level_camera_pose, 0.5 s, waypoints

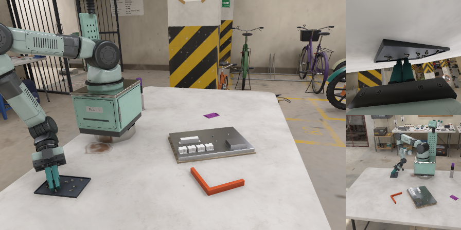R -391 490 631, 39 58 -72, 88 -1 47, 6. Camera 1271, -1 37 93, 100 2 0
R402622408539558428588499547006

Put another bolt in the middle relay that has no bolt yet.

R407615407542562434585499553004
